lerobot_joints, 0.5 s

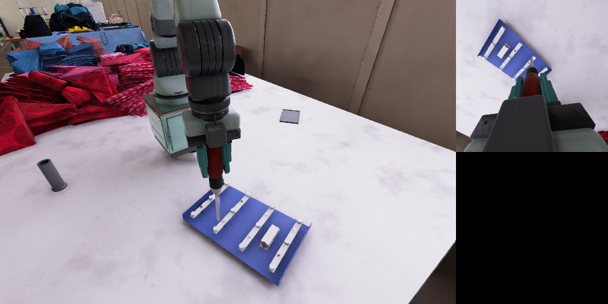R joints 12 29 -2 104 1 47 3, 457 -140 264, 0 0 -100, -30 -95 0, 35. Camera 772 -309 553, -69 44 -58, 56 83 -3
{"j1.pos": 12.3, "j2.pos": 28.9, "j3.pos": -1.6, "j4.pos": 104.5, "j5.pos": 1.1, "j6.pos": 46.8, "j7.pos": 3.3, "grip.pos": 37}

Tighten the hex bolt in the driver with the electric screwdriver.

{"j1.pos": 5.4, "j2.pos": 40.0, "j3.pos": 2.0, "j4.pos": 91.1, "j5.pos": -1.8, "j6.pos": 48.7, "j7.pos": 1.9, "grip.pos": 26}
